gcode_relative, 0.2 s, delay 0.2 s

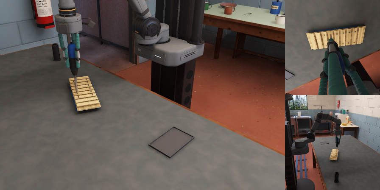R 551 -21 180, 0 0 -100, 21 -98 0, 34. Base. Camera 1081 915 612, -62 -61 -49, -71 71 1

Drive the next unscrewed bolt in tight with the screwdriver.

G91 G1 X0.0 Y0.0 Z0.0 A0.0 B0.0 C0.0 S20.3
